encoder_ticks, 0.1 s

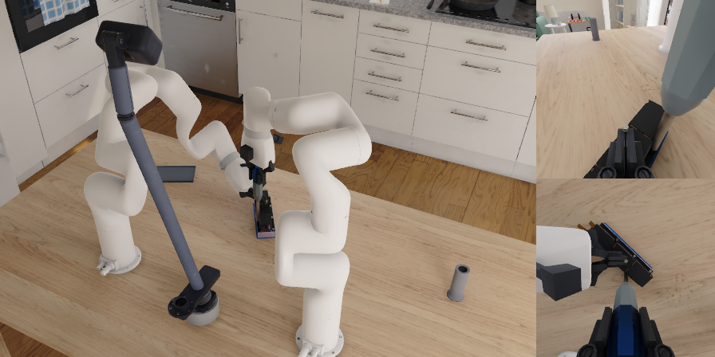R joints 23 1 25 117 0 61 63, 380 23 218, 0 1 -100, -26 -97 -1, 29. L joints 0 27 15 125 67 65 -147, 430 37 81, -31 -85 -44, -94 34 0, 2. Camera -847 -647 1240, 71 37 -60, 46 -89 0
2306,2064,2335,3382,2043,2739,2765,29,2043,2354,2221,3471,2812,2790,372,2

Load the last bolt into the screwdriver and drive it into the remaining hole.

2306,2065,2335,3385,2045,2739,2764,0,2043,2357,2220,3473,2811,2787,371,0
